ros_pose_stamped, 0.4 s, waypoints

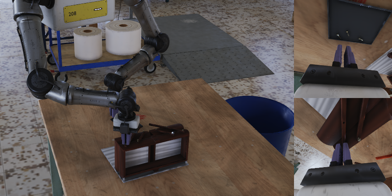R 497 -62 183, 0 0 -100, 71 70 0, 6. L 110 123 62, 0 0 -100, 100 -1 0, 10. Base. Camera 1778 -906 1174, -71 52 -46, 58 81 2
right_pose: {position: {x: 0.4973, y: -0.0616, z: 0.1834}, orientation: {x: 0.388, y: 0.922, z: -0.001, w: 0.001}}
right_gripper: {position: 0.0060}
left_pose: {position: {x: 0.1104, y: 0.1231, z: 0.0618}, orientation: {x: -0.712, y: -0.702, z: -0.001, w: 0.002}}
left_gripper: {position: 0.0100}
base: {forward: 0.0000, left: 0.0000, turn_left: 0.000}

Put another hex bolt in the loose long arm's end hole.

right_pose: {position: {x: 0.4962, y: -0.0629, z: 0.1834}, orientation: {x: 0.230, y: 0.973, z: 0.002, w: 0.000}}
right_gripper: {position: 0.0000}
left_pose: {position: {x: 0.1100, y: 0.1231, z: 0.0618}, orientation: {x: -0.712, y: -0.702, z: -0.001, w: 0.002}}
base: {forward: 0.0001, left: 0.0002, turn_left: 0.000}
